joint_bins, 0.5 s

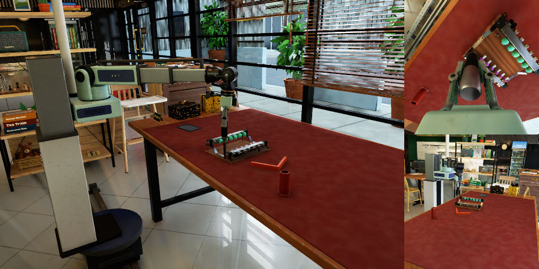R joints 50 90 147 147 -2 -97 -11, 514 -562 190, -10 6 -99, 63 77 -2, 29. Torso joints 685. Base. Camera -263 -1731 593, 46 83 -31, 87 -50 -4

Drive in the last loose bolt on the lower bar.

134 139 144 144 130 115 148 1 128 128 128 128
